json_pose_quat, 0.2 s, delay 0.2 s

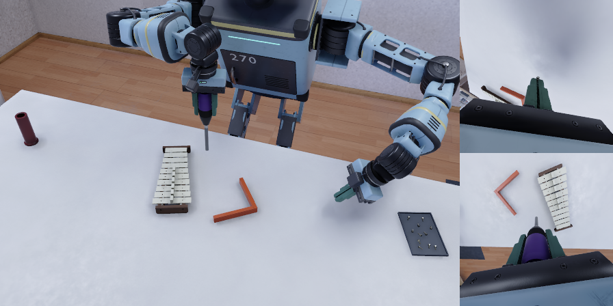R 491 -40 269, -1 -1 -100, 26 -97 1, 38. L 492 363 63, 0 -54 -84, 83 46 -30, 2. Base. Camera 1372 341 965, -70 -25 -67, -33 94 0
{"right": {"position": [0.491, -0.040, 0.269], "rotation": [0.004, 0.991, 0.132, -0.003], "gripper": 0.038}, "left": {"position": [0.492, 0.363, 0.063], "rotation": [0.134, 0.453, 0.845, -0.251], "gripper": 0.002}, "base": [0.000, 0.000, 0.000]}

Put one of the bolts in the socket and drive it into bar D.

{"right": {"position": [0.491, -0.039, 0.270], "gripper": 0.001}, "left": {"position": [0.491, 0.268, 0.068], "rotation": [0.066, 0.163, 0.909, -0.378], "gripper": 0.000}}
